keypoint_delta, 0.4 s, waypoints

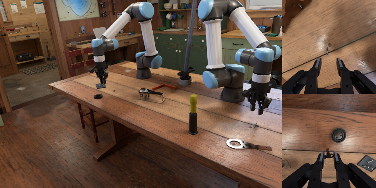R -320 506 1533, 0 100 0, -74 0 68, 24. L 541 537 998, 0 100 0, -32 0 95, 40. Camera 641, -3 38 92, 100 8 0

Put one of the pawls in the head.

R583491459508499518497500480 L500500500500500500500500500
